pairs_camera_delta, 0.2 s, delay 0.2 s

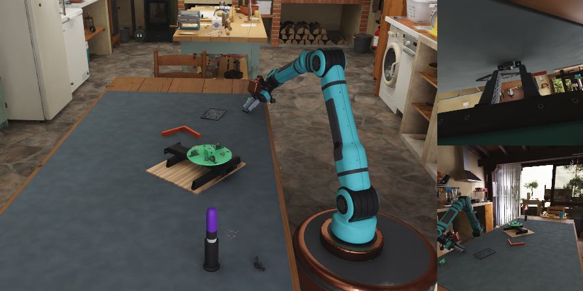R 157 -205 2358, -68 71 -15, 54 36 -76, 32. Base. Camera 846, 1 -90 -43

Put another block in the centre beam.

position x=-3 y=+7 z=+2
